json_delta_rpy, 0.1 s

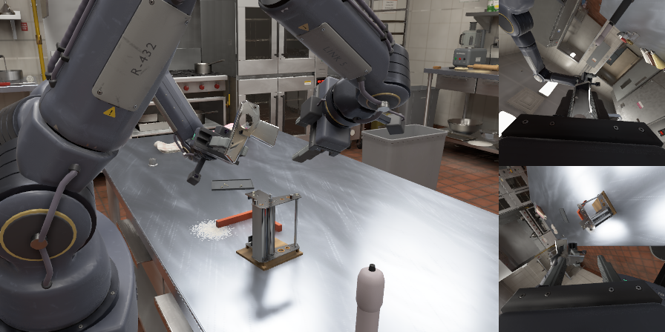R 485 -70 347, 0 83 -55, -40 -51 -76, 60. L 430 99 299, -1 -98 21, 87 -11 -49, 32. Base. Camera 69 -699 529, 42 86 -30, 90 -45 0

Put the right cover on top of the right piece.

{"right": {"position": {"x": 3.7, "y": 18.0, "z": 3.6}, "rotation": {"roll": 3.3, "pitch": 0.5, "yaw": -0.3}}, "left": {"position": {"x": 0.8, "y": -14.6, "z": 6.0}, "rotation": {"roll": -2.0, "pitch": 0.1, "yaw": -0.1}, "grip": 0.21}}
